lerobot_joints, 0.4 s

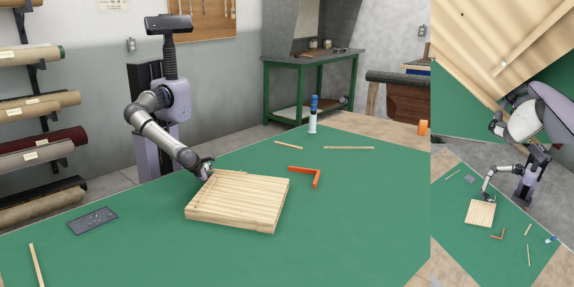R joints 103 62 48 72 -27 -77 67, 469 -250 48, -17 98 -12, 1 -12 -99, 0, tips 16 31 90, 16 48 91, 5 37 53, -9 36 46. Torso joints 663. Base. Camera 1247 -1236 654, -56 74 -37, 81 59 -4
{"j1.pos": 103.1, "j2.pos": 62.5, "j3.pos": 47.9, "j4.pos": 71.9, "j5.pos": -26.5, "j6.pos": -76.8, "j7.pos": 66.6, "grip.pos": 0, "thumb_x.pos": 15.9, "thumb_y.pos": 31.2, "thumb_z.pos": 90.3, "index_x.pos": 15.5, "index_y.pos": 48.5, "index_z.pos": 91.1, "middle_x.pos": 5.3, "middle_y.pos": 37.4, "middle_z.pos": 52.8, "ring_x.pos": -9.1, "ring_y.pos": 36.2, "ring_z.pos": 46.5, "t1.pos": 662.9, "forward.pos": 0.0, "left.pos": 0.0, "turn_left.pos": 0.0}

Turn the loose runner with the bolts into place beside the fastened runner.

{"j1.pos": 101.9, "j2.pos": 63.1, "j3.pos": 47.9, "j4.pos": 71.9, "j5.pos": -24.8, "j6.pos": -75.1, "j7.pos": 66.7, "grip.pos": 0, "thumb_x.pos": 17.3, "thumb_y.pos": 36.0, "thumb_z.pos": 87.8, "index_x.pos": 16.8, "index_y.pos": 43.5, "index_z.pos": 88.6, "middle_x.pos": 5.3, "middle_y.pos": 37.2, "middle_z.pos": 53.1, "ring_x.pos": -9.2, "ring_y.pos": 36.2, "ring_z.pos": 46.4, "t1.pos": 662.9, "forward.pos": 0.0, "left.pos": 0.3, "turn_left.pos": 0.0}
